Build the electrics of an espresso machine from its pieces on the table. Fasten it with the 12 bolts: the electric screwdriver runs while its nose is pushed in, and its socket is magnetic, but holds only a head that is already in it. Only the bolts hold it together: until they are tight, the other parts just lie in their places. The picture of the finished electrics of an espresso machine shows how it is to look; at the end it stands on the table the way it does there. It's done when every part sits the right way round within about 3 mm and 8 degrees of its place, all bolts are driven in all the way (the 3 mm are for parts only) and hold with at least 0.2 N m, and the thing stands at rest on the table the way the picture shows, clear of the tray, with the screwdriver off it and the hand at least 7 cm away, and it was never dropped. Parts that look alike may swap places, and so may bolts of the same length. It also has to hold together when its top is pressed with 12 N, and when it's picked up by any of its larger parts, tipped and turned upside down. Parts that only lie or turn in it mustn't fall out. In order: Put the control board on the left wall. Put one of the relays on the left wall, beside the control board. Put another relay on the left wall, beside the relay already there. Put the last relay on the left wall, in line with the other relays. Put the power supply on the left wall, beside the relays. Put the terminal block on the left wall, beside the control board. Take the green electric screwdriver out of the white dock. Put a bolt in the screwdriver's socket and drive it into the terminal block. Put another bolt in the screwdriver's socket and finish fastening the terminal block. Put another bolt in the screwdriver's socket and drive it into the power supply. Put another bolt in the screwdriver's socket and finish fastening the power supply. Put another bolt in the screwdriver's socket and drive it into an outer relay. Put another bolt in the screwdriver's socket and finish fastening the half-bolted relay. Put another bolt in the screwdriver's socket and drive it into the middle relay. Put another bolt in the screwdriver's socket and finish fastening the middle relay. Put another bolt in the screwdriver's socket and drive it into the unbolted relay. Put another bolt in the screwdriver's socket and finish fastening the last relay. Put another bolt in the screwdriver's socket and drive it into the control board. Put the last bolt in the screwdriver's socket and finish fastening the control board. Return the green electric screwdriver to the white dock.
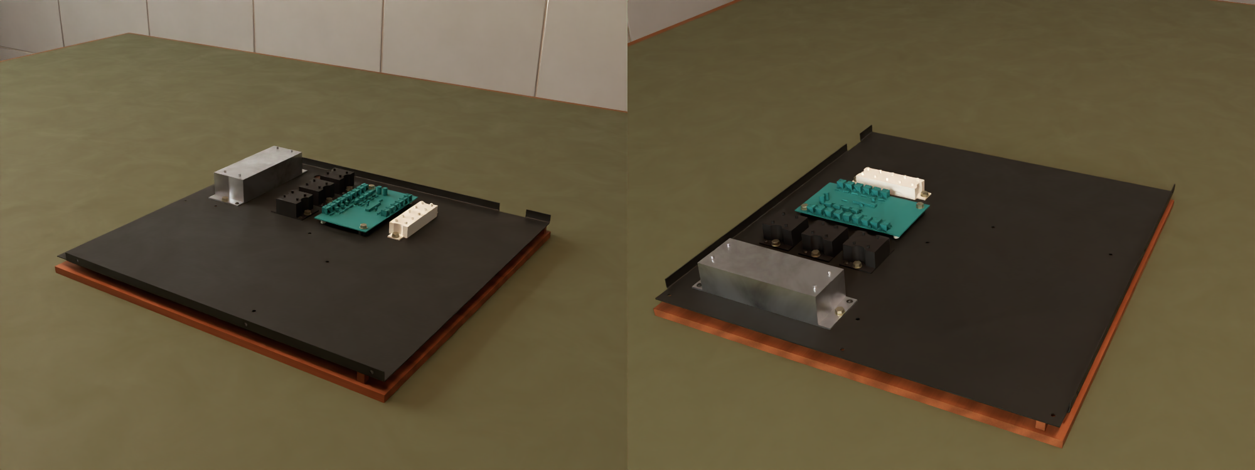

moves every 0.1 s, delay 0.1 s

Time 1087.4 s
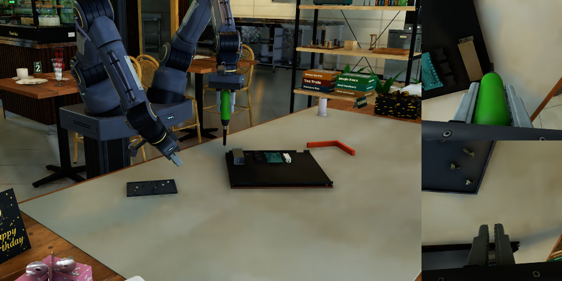C518 R474624578537581546446479581007e420507571 L515592621499600500406499533031e504487684

R477502473486511521500 L520506521500507500500
R476503472485511520500 L512506513500505499500
R476505472484511519500 L506505507
R478507474485510517500
R480509477485510516500
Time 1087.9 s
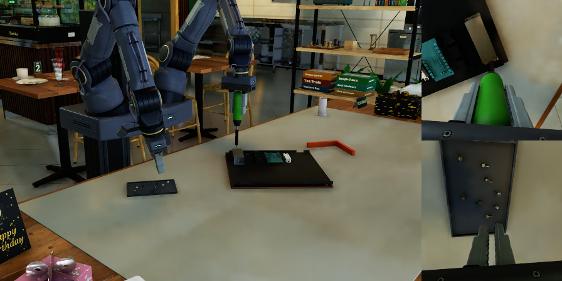C518 R462625563510598517471486595007e434500585 L524596631499600500410500544031e508488690

R484512481488508512500
R489514487492505508500
R493512493496502505500 L499499501
R497509499498500502500
R499505501
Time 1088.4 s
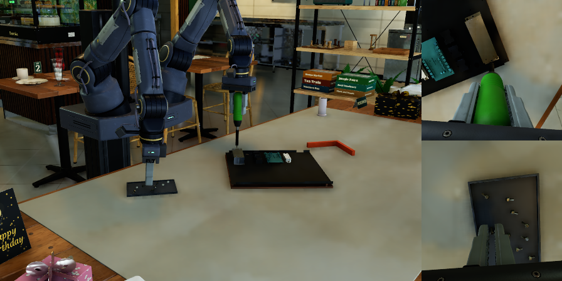C518 R455631553491600500485499599007e447505592 L524596631500600500410500544031e508488690

hold
hold
hold
hold
hold
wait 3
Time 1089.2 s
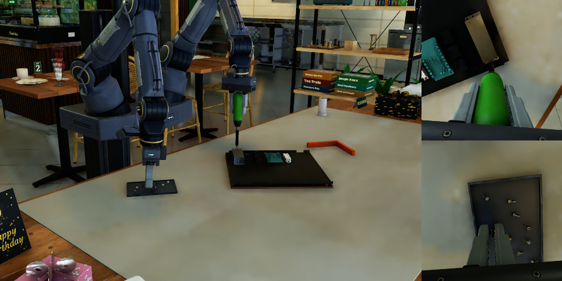C518 R455632554491600499484500599007e448506592 L524596631500600500410500544031e508488690

hold
hold
hold
hold
hold
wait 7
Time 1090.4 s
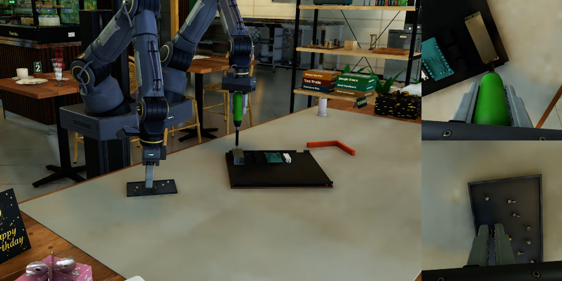C518 R455632554491600499484500599007e448506592 L524596631500600500410500544031e508488690

hold
hold
hold
hold
hold
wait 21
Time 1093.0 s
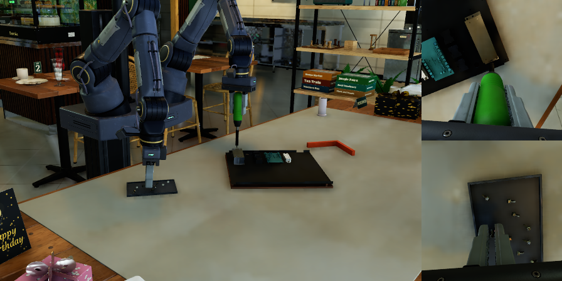C518 R455632554491600499484500599007e448506592 L524596631500600500410500544031e508488690

hold
hold
hold
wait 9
R499500500
R499501500
